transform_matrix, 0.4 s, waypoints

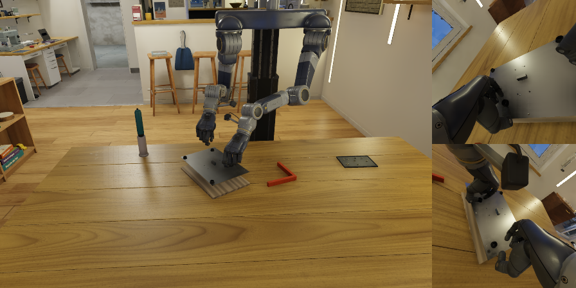R 376 -323 88, 4 -2 -100, 95 -31 4, 14, tips 17 26 106, 17 68 107, 7 43 74, -10 40 66, -21 39 60. L 526 -236 60, 5 -3 -100, -78 63 -5, 14, tips 17 -26 106, 17 -67 108, 7 -44 74, -10 -40 66, -22 -39 60. Base. Camera 1568 -333 677, -90 3 -44, 4 100 -2
right matrix: 0.307 0.951 0.041 0.376 0.952 -0.306 -0.017 -0.323 -0.004 0.044 -0.999 0.088; gripper: 0.014; thumb: 0.017 0.026 0.106; index: 0.017 0.068 0.107; middle: 0.007 0.043 0.074; ring: -0.010 0.040 0.066; little: -0.021 0.039 0.060
left matrix: -0.628 -0.777 0.045 0.526 -0.778 0.628 -0.029 -0.236 -0.005 -0.054 -0.999 0.060; gripper: 0.014; thumb: 0.017 -0.026 0.106; index: 0.017 -0.067 0.108; middle: 0.007 -0.044 0.074; ring: -0.010 -0.040 0.066; little: -0.022 -0.039 0.060
base: 0.000 0.000 0.000

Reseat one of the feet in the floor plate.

right matrix: 0.310 0.950 0.037 0.376 0.951 -0.309 -0.021 -0.323 -0.009 0.041 -0.999 0.088; gripper: 0.015; thumb: 0.016 0.026 0.106; middle: 0.007 0.044 0.073
left matrix: -0.628 -0.777 0.048 0.526 -0.778 0.627 -0.032 -0.236 -0.005 -0.058 -0.998 0.059; gripper: 0.009; thumb: 0.018 -0.031 0.106; index: 0.018 -0.062 0.108; middle: 0.007 -0.044 0.073; ring: -0.010 -0.040 0.065; little: -0.021 -0.039 0.060
base: 0.000 0.001 0.000
